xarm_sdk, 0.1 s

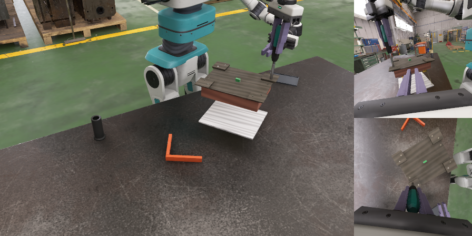R 561 -84 323, -1 -4 -100, -91 41 0, 27. L 448 70 220, -1 -99 -14, -100 1 0, 13. Base. Camera 1045 -1125 802, -56 58 -59, 72 69 0
right.set_servo_cartesian([561.5, -84.1, 323.4, -179.8, -2.2, -114.3])
right.set_gripper_position(178)
left.set_servo_cartesian([448.3, 70.0, 219.8, 179.7, -82.1, -90.0])
left.set_gripper_position(84)
base.move(0.0, 0.0, 0.0)

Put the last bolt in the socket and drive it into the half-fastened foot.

right.set_servo_cartesian([561.0, -84.3, 323.2, -180.0, -2.5, -114.3])
right.set_gripper_position(0)
left.set_servo_cartesian([448.3, 69.9, 219.8, 178.9, -82.1, -89.3])
base.move(0.0, -0.1, 0.0)
